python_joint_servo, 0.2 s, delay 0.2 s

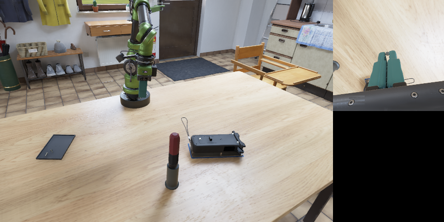R joints -2 8 -64 108 -22 82 -110, 168 -298 217, -9 -3 -100, -41 91 1, 6. Camera 453 -982 584, -22 83 -52, 96 28 3
arm.servo_j([-0.042, 0.140, -1.123, 1.882, -0.380, 1.436, -1.925])
arm.gripper.move(0.006)

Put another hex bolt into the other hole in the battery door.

arm.servo_j([0.027, 0.387, -0.934, 1.748, -0.220, 1.350, -2.120])
arm.gripper.move(0.000)
